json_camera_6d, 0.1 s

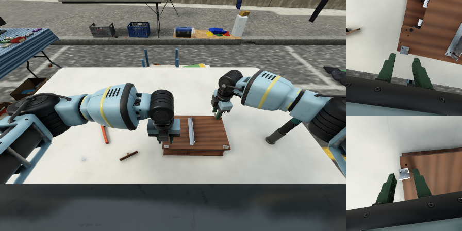R 228 -8 658, 0 62 79, 13 78 -61, 34. L -31 103 512, 0 62 78, 100 0 -1, 34. Base. Camera 612, 0 -62 -78
{"right": {"position": [0.228, -0.008, 0.658], "rotation": [0.992, -0.100, 0.077, 0.127, 0.781, -0.612], "gripper": 0.034}, "left": {"position": [-0.031, 0.103, 0.512], "rotation": [0.007, -0.785, 0.620, 1.000, 0.003, -0.007], "gripper": 0.034}, "base": [0.000, 0.000, 0.000]}

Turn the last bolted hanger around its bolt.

{"right": {"position": [0.228, -0.008, 0.658], "rotation": [0.992, -0.103, 0.077, 0.129, 0.780, -0.612], "gripper": 0.014}, "left": {"position": [-0.031, 0.103, 0.512], "rotation": [0.006, -0.785, 0.620, 1.000, 0.003, -0.006], "gripper": 0.034}, "base": [0.000, 0.000, 0.000]}
